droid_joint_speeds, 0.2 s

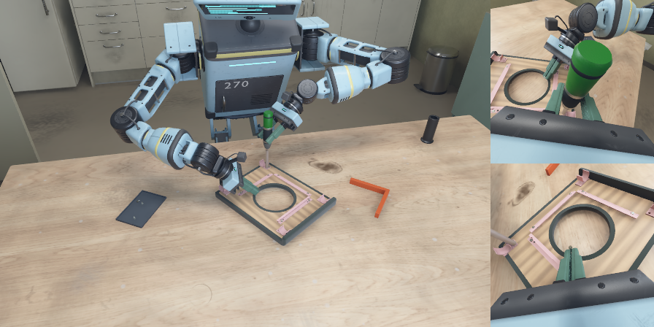R joints 91 41 -75 97 97 -50 137, 531 -67 36, 7 72 -69, 100 -9 1, 2. L joints 124 42 -107 137 -145 36 -121, 413 -4 157, 35 -75 -55, -91 -42 -1, 31. Torso joints 358. Base. Camera 1480 -264 876, -79 14 -60, 18 98 -1

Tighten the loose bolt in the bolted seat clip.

[0.00, 0.00, 0.00, 0.00, 0.00, 0.00, 0.00, 1.00, -0.04, 0.00, 0.00, -0.01, -0.04, 0.00, 0.00, 1.00, 0.000, 0.000, 0.000, 0.00]
